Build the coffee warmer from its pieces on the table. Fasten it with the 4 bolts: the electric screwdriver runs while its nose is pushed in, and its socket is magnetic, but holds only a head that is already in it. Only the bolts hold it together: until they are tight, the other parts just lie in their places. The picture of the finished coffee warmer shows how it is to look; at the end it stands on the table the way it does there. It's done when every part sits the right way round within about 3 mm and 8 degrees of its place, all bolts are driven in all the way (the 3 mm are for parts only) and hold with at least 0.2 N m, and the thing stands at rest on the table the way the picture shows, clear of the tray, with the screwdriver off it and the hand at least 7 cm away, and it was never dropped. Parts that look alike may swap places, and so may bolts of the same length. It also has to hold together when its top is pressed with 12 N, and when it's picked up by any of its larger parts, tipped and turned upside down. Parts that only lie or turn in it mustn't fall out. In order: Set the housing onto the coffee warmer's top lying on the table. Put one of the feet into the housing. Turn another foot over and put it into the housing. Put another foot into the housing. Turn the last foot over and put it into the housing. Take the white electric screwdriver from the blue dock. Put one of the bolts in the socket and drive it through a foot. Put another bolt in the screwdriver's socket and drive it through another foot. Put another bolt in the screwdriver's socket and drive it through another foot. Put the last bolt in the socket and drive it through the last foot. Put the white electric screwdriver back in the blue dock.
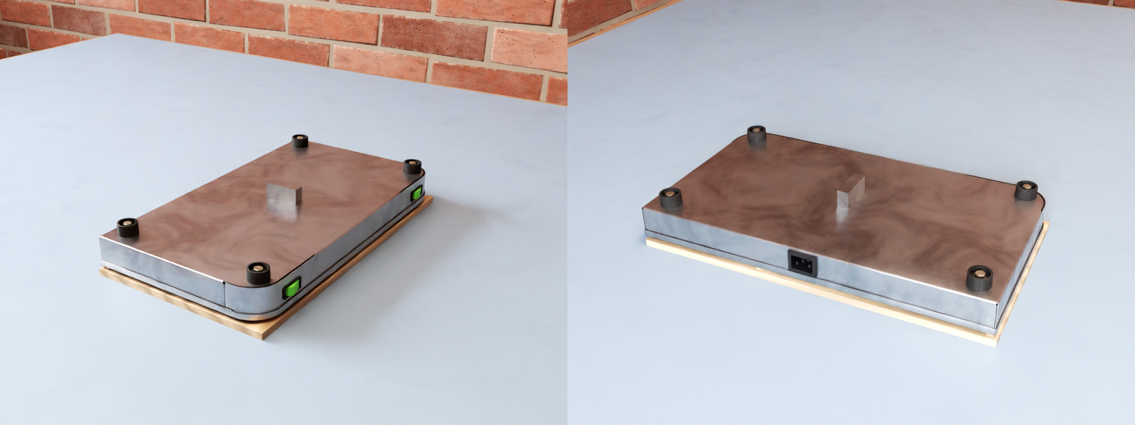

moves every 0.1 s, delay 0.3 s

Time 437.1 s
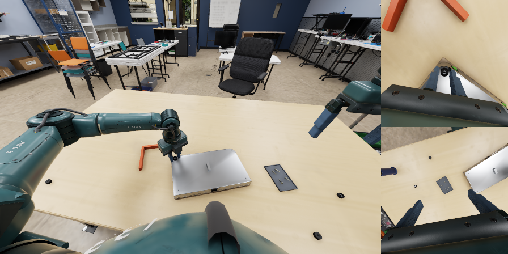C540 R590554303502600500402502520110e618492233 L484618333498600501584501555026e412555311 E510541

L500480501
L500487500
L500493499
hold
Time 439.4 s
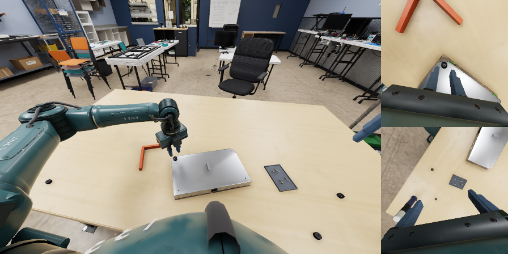C540 R606553286493600504441493581110e620496206 L484609333498600501584501555026e411551311 E510541

R499510482498525511500e502519476
R497510484498523512500e502521479
R494510487497521512500e502522481
R492509489497519512500e503521485
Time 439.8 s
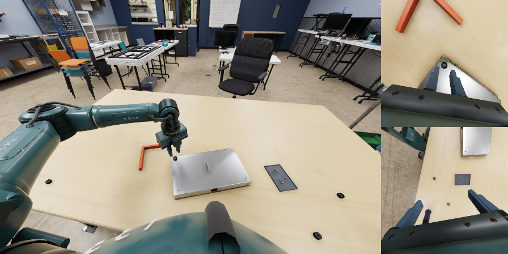C540 R608555277481598508478488597110e620503194 L484609333498600501584501555026e411551311 E510541

R490509491496517511500e503521487
R489508493496515511500e503519489
R490508495496513510500e502519492
R490506496497511509500e502516493
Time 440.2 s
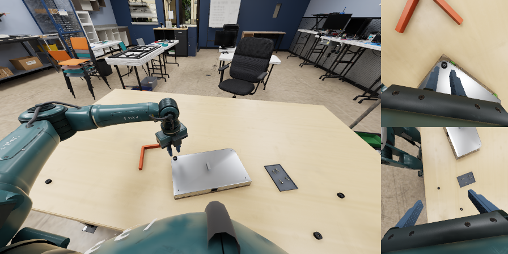C540 R606560272467594512510491599110e621512187 L484609333498600501584501555026e411551311 E510541

R491505497497509507500e502514495
R493503498498506506500e502510497
R494503498498504505500
R496502499499503503500e501505499
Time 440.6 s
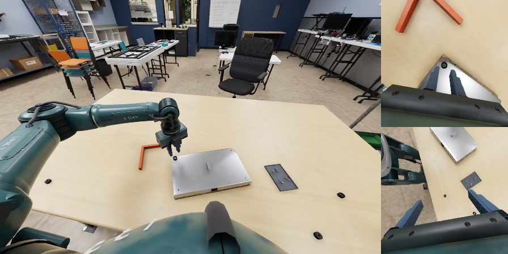C540 R601563270456589515531499595110e622519184 L484608334498600501584501555026e411550311 E510541

hold
hold
hold
hold
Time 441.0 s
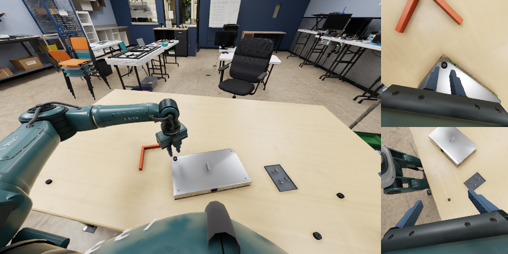C540 R600564269452587515535503594110e622521183 L484609333498600501584501555026e411551311 E510541

hold
R500501500500500500495
R500506500
R500513500500500500484
R500526500
R500537501500500500477
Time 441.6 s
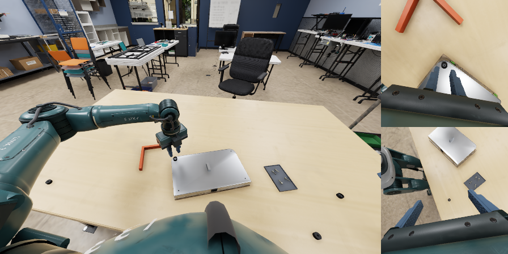C540 R600565269452587515535503594105e622521183 L484609333498600501584501555026e411551311 E510541

R500547501
R499553501500500500473
R500555500
R501555500500500500472
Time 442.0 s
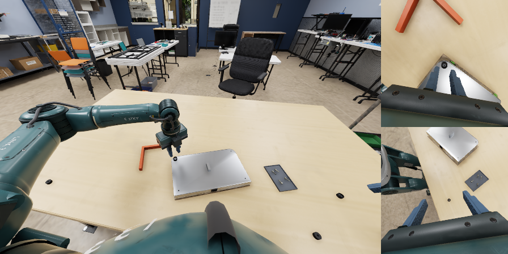C540 R600577269452586515535503594077e623521185 L484609333498600501584501555026e411551311 E510541

R502554500
R502552500500500499484
R501545499
R500537499
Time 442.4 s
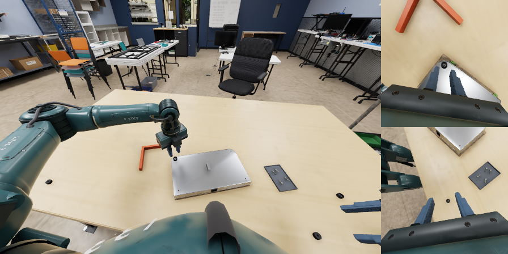C540 R600603270451586515535503594037e627524191 L484609333498600501584501555026e411551311 E510541

R499526499
R499517500
R499508500
R500503500
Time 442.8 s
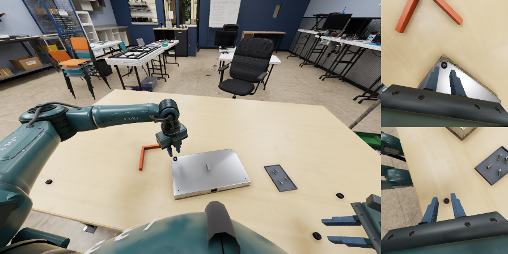C540 R600620269452587515535503594030e630529198 L484609333498600501584501555026e411551311 E510541

hold
hold
hold
hold
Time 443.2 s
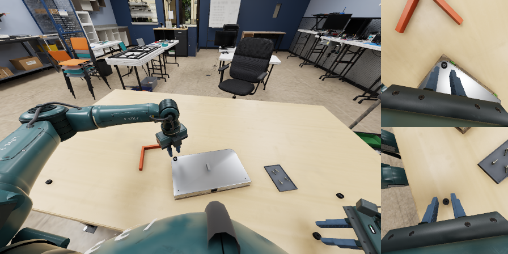C540 R600622269452587515535503594030e631530199 L484609333498600501584501555026e411551311 E510541

hold
R500501500
R500504500
R500508500500500500503
R500511500
R500513499500500500496
R500512499
R500509500
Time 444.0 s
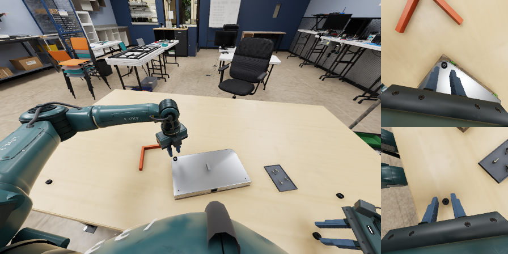C540 R600624269452587515535503594033e631531200 L484609333498600501584501555026e411551311 E510541

hold
R500501500
R500500500500501500496
hold
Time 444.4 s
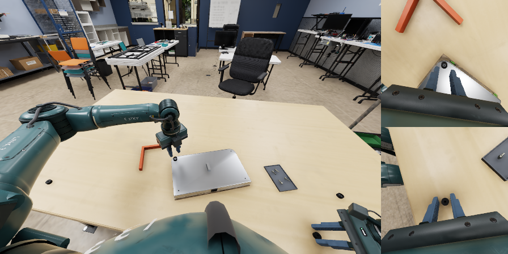C540 R600628269452587515535503594028e632532202 L484609333498600501584501555026e411551311 E510541

R500500500500500500496
hold
R500500500500500500496
hold
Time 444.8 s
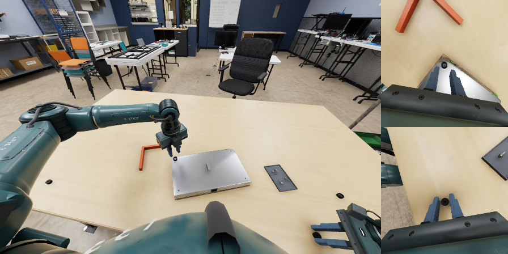C540 R600629269452587515535503593020e632532202 L484609333498600501584501555026e411551311 E510541

R500500500500500500496
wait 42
R500498500 L502499500500500499500
R500493500 L506496499500500497500
R500485500 L513490497501502494500
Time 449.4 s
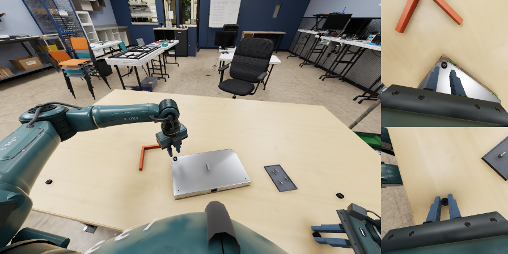C540 R600629269452587515535503594018e632532202 L484609333498600501584501555026e411551311 E510541

R498475502500500502500e495494488 L523482494503503488500
R493468507500499508500 L533474492505505482504
R484465518500498520500 L540469490505506479500e496498498
R475463529501498531500e507518517 L544466489506506477500
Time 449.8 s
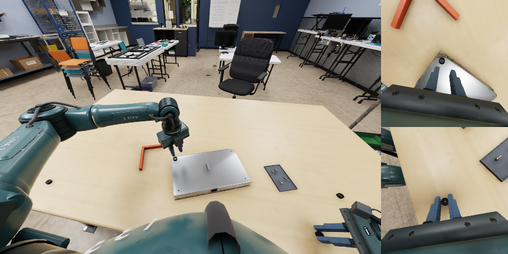C540 R599619270451586515535504594018e631529199 L491602332511599504585488552026e411550311 E510541

R470463537502497538500 L547466488506506476497
R469461539502497542500 L546466488506507476500e503505501
R470458540502497543500 L547462489506507476500
R471459539502497543500 L547461489506507476500
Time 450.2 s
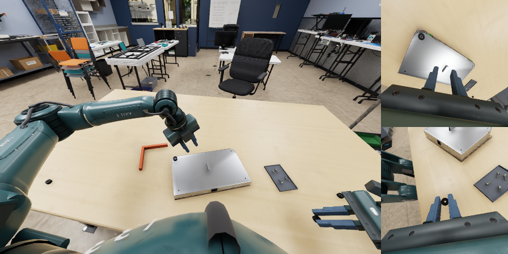C540 R589604282418555514527516595018e633535205 L509587327544589509580457542027e410550311 E510541

R473460539502497543500e498532548 L547460489505506475500
R474460539502498543500 L546460489505506475500
R476459539502498543500 L545461489506506476500
R478459538501497543500 L543465490506506477504
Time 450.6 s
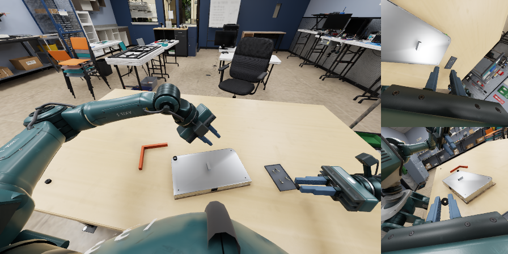C540 R577588299401496510509525596018e634550223 L528572322573568510563428531027e414554312 E510541

R479459538501497543500e477538546 L539473492505505482500
R480462535501498540500 L532484495503503488500
R480469527501498531500 L522495498502501494497
R480478517500499521500 L514502500
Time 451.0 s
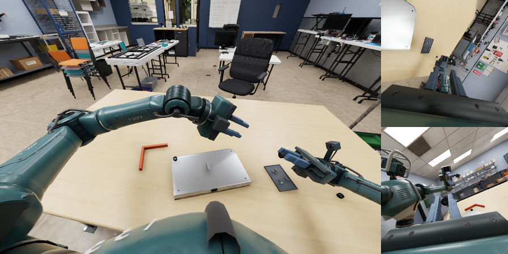C540 R567571315421439505489522597018e627565243 L545559318590544508541411520031e423559314 E510541

R482487507500500510500 L506503500500500499500
R486494501500500503500
R492498499
hold
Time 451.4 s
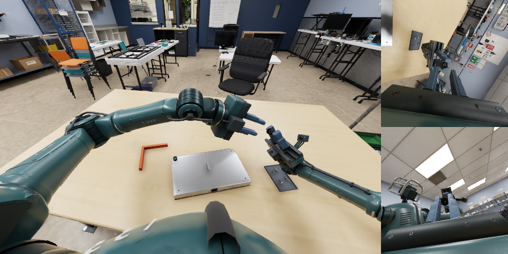C540 R560563321439421503483517597018e619574253 L550559317591540508538410519028e429561315 E510541

hold
hold
hold
hold
hold
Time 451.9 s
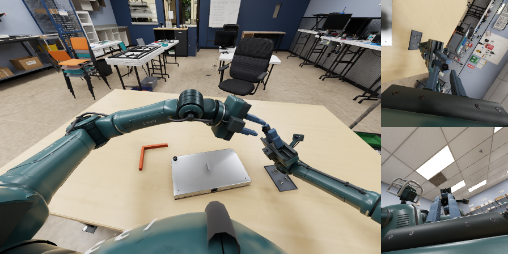C540 R558563321439421503483517597018e619575253 L550559317591540508538410519028e428561315 E510541

L502501500
L507502501e505497502
L510504501500500500503
L511504501
R500500500 L510505501500500500496
L508504501
L506502501
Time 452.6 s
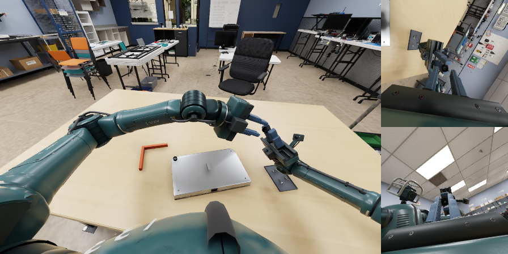C540 R558563321439421503483517597018e619575253 L553560318591540508538410519031e431561315 E510541

hold
L501500500
L500500500500500500496
hold
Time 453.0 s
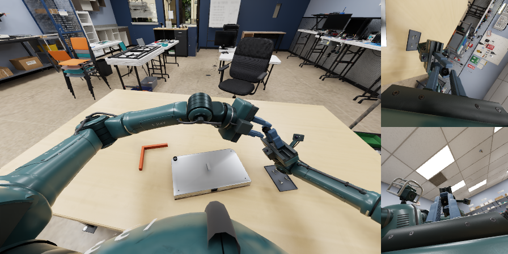C540 R558563321439421503483517597018e619575253 L556561318591540508538410519027e434562316 E510541

L500500500500500500496
hold
L499500500500500500496
hold
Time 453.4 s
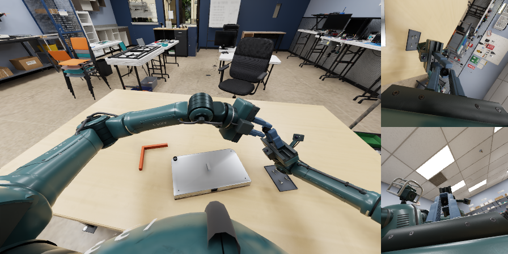C540 R558563321439421503483517597018e619575253 L556561318591540508538410519019e434562316 E510541

L500501500500500500496
hold
hold
hold
L499500500
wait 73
R500499500500500501515
R500499500500500501510
hold
R501500500500500500500
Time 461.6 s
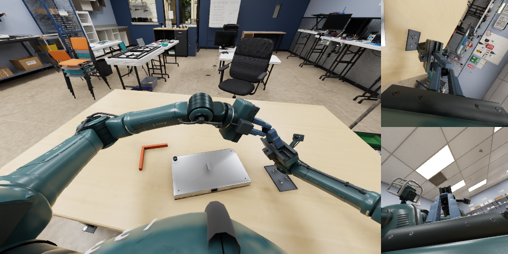C540 R558563321439421503483517597018e619575253 L556561318591540508538409519018e434562316 E510541

hold
hold
R499500500
hold
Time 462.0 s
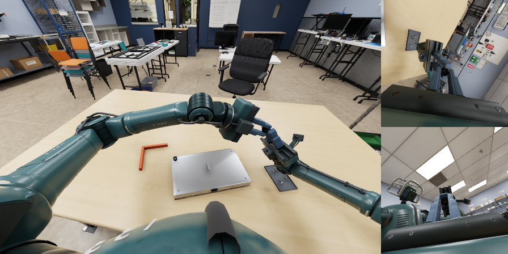C540 R558563321439421503483517597024e619575253 L556562318591540508538410519018e434562316 E510541

hold
hold
R502501500
R507503500
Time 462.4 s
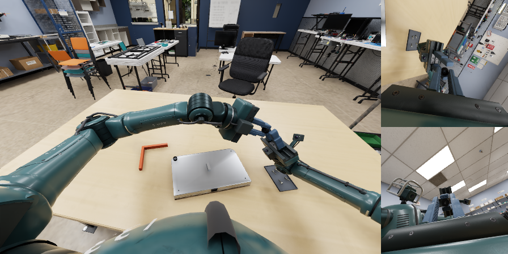C540 R558563321439421503483517597028e619575253 L556562318591540508538410519018e434562316 E510541

R514506500500500499500 L498499500
R522511500499500496500 L493497499
R529516498497501488500e512486490 L485500497500500503500
R534524494494502475500 L475512492500501510500
R537529490491502464500 L465525488500502517500
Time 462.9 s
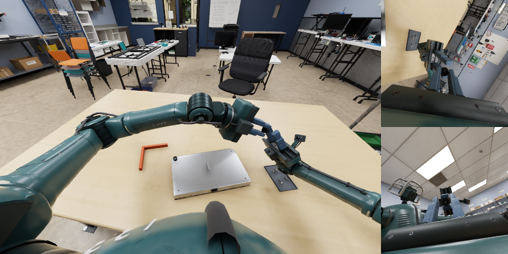C540 R563565321437422504483518597028e619574252 L555561318591540508538409519018e433562315 E510541

R540533488489502458500 L458533485500503522500
R542534488489502457500 L455537484500504524500e479483499
R545535488489502456500e514466476 L454538484500504525500
R547535488489502456500 L453538484500503526500
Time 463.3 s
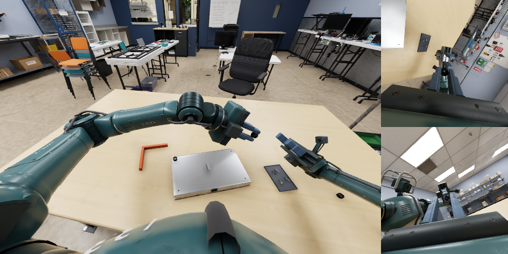C540 R577575318413452512495532595028e629562242 L544568314584554507553417518018e424558315 E510541

R550535487490503456500 L452537484500503526500
R551537486489503456505 L452538484500504526500
R552535485489502456500 L452538484500504526500
R552534484489502456500 L452538484500503526500
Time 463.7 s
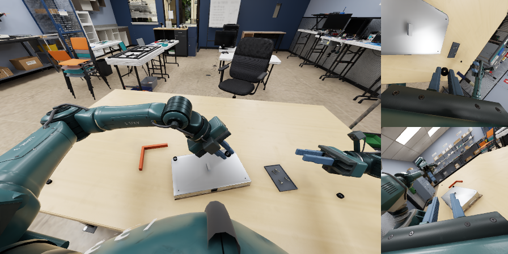C540 R597590312403515518523541588028e633549232 L525584308559580503579441515018e417552314 E510541

R552534484489502456500 L452536484500503525500
R553533483489502456505 L455534485500503524500
R556530482489502455505 L459531486500503522500
R552527484490502459497 L468527489500502517500
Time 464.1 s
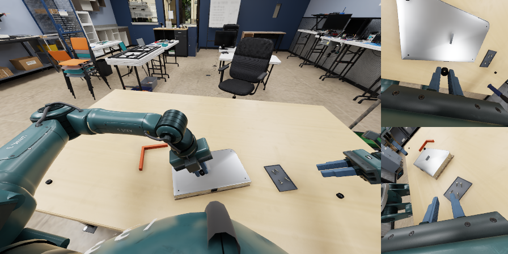C540 R619604305432572514550532581028e634544226 L506599301527596501596473511018e415551313 E510541

R540526488492501468500 L483522494500501509500e502504501
R526525493494501479500e500502507 L495515499
R513521497497500490500 L500507500
R504513500 L500502500
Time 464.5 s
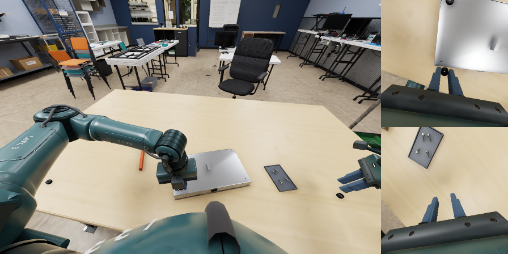C540 R643616298490599501566506575030e635543224 L490613296499600501600501507018e416553313 E510541

R500507500
R500502500
hold
hold
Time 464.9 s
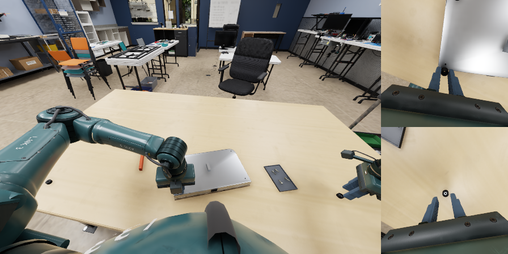C540 R646622298499600498566502575030e634544226 L490615296499600501600501507018e416553313 E510541

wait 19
L500501501
L500503503
L500505504
L500505504
L500504504
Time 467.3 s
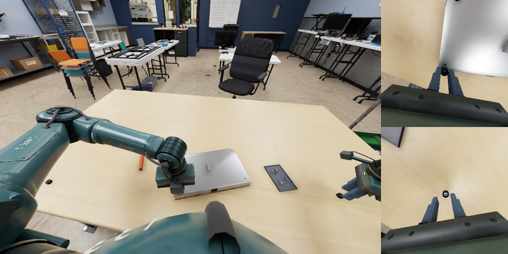C540 R646622297498600498566502575030e634544226 L490615296499600501600501507018e416554313 E510541

L500504503
L500505501
L500506500
L500505500
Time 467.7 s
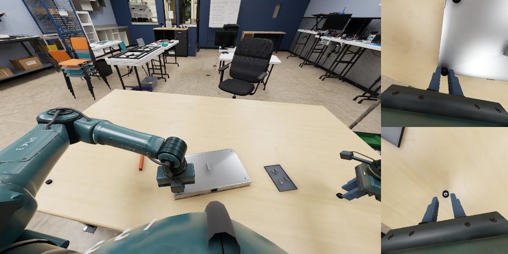C540 R646622297498600498566502575030e634544226 L490617298499600501600501507018e416554313 E510541

L500505500
L499505500
L500500500
hold
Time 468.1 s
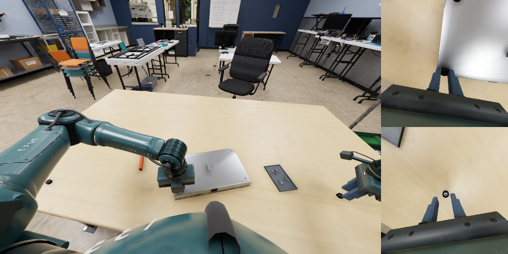C540 R646622297498600498566502575030e634544226 L490619298499600501600501507018e416555312 E510541

L500500500
hold
hold
hold
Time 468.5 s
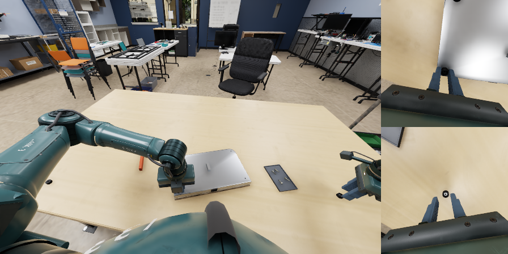C540 R646622297498600498566502575030e634544226 L490619298499600501600501507018e416555313 E510541

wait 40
R501503500
R501507501500500500503
R501511501
R501513501500500500496
R501512501
R501510501500500500497
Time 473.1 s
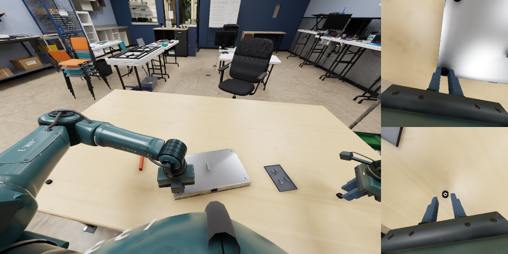C540 R646624298498600498566502575033e634544227 L490619298499600501600501507018e416555312 E510541

R500506500 L499500500
hold
hold
R500500500500500500496
